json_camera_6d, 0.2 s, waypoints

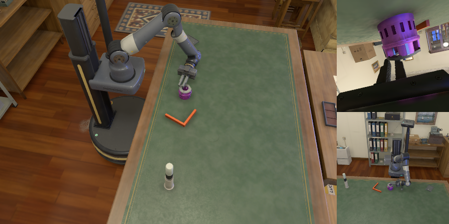R 78 -162 1522, -38 85 -37, 92 32 -23, 12. Base. Camera 1205, 0 -59 -80
{"arm": {"position": [0.078, -0.162, 1.522], "rotation": [0.076, 0.427, 0.901, 0.921, 0.315, -0.227], "gripper": 0.012}, "base": [0.000, 0.000, 0.000]}

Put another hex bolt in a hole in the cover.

{"arm": {"position": [0.078, -0.161, 1.522], "rotation": [0.075, 0.425, 0.902, 0.923, 0.313, -0.224], "gripper": 0.021}, "base": [0.000, 0.000, 0.000]}
